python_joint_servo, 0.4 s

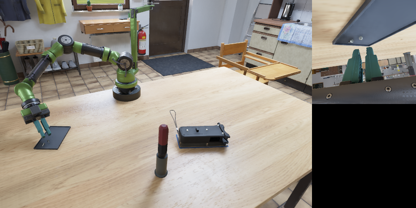R joints -21 -69 -122 82 -19 59 -109, -148 -495 45, 66 -39 -64, 51 86 1, 12. Camera 453 -982 584, -22 83 -52, 96 28 3
arm.servo_j([-0.366, -1.204, -2.135, 1.424, -0.329, 1.038, -1.910])
arm.gripper.move(0.012)

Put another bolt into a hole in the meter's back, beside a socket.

arm.servo_j([-0.366, -1.237, -2.145, 1.428, -0.333, 1.004, -1.911])
